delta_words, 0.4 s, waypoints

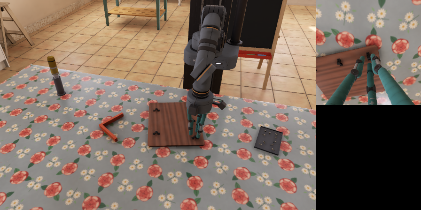R 153 720 756, -1 100 0, 50 0 -86, 24. Base. Camera 766, -1 60 80, 100 1 0

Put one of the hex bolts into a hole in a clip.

R right 146 up 15 away 8 cw 9 close 10 B500500500
